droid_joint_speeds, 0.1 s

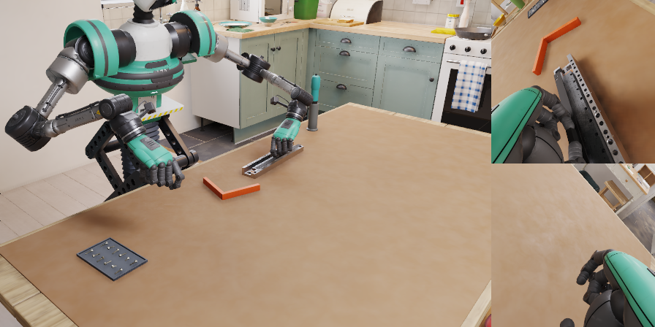R joints 25 53 -7 109 55 -75 5, 525 -326 143, 0 -1 -100, 96 27 0, 29, tips 16 16 107, 16 77 108, 6 44 74, -10 40 66, -22 39 59. L joints 31 60 -35 98 96 -69 -67, 443 249 24, 0 -1 -100, -12 99 -1, 6, tips 17 -32 107, 18 -60 108, 7 -45 65, -10 -42 58, -21 -41 52. Torso joints 234. Base. Camera 1349 -931 658, -61 68 -41, 74 67 1

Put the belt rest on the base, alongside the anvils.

[0.00, 0.00, 0.00, 0.00, 0.00, 0.00, 0.00, 0.70, 0.000, 0.000, 0.000, 0.000, 0.000, 0.000, 0.000, 0.000, 0.000, 0.000, 0.000, 0.000, 0.000, 0.000, 0.000, 0.00, -0.01, -0.01, 0.00, -0.01, 0.01, 0.01, 1.00, 0.000, 0.000, 0.000, 0.000, 0.000, 0.000, 0.000, 0.000, 0.000, 0.000, 0.000, 0.000, 0.000, 0.000, 0.000, 0.000, 0.000, 0.000, 0.00]
